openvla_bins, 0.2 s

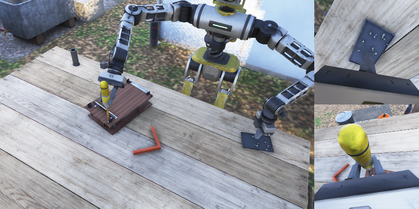R -223 -17 1010, -28 96 -9, -95 -26 18, 33. L 492 154 1139, -6 71 70, 7 70 -71, 0. Base. Camera 921, 6 -71 -70

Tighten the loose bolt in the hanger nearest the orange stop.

131 127 131 128 128 128 55 128 128 128 128 128 128 0 128 128 128
